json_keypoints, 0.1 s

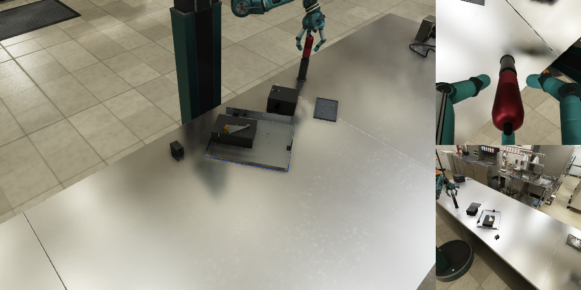R 363 257 179, -1 -2 -100, -98 -20 1, 60, tips 0 -38 153, 33 19 152, -33 19 153. Base. Camera 1154 -1002 932, -54 48 -69, 67 74 0
{"arm": {"points": [363.9, 260.0, 299.3, 401.9, 264.9, 178.8, 323.9, 249.2, 179.8], "thumb": [0.0, -38.3, 152.6], "index": [33.0, 19.1, 152.4], "middle": [-32.8, 18.9, 152.6]}, "base": [0.0, 0.0, 0.000]}

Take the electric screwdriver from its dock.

{"arm": {"points": [363.5, 258.9, 273.9, 402.6, 264.5, 153.7, 324.0, 248.8, 154.1], "thumb": [0.0, -38.6, 152.8], "index": [32.8, 19.0, 152.6], "middle": [-32.8, 19.0, 152.9]}}
